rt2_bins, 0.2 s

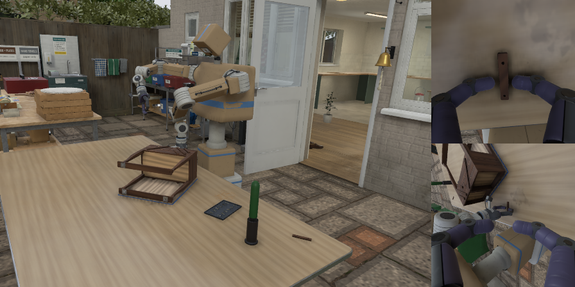R 386 -179 281, 0 71 -70, 0 -70 -71, 23, tips 0 -20 130, 0 20 131. L 257 60 0, 0 0 -100, 7 -100 0, 21, tips 0 19 130, 0 -18 131. Base. Camera 880 1717 654, -43 -86 -28, -90 44 4

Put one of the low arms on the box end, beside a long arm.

0 128 128 128 128 128 128 209 128 128 128 128 128 128 128 128 126 128 128 128 213 128 128 128 128 128 128 128 128 128
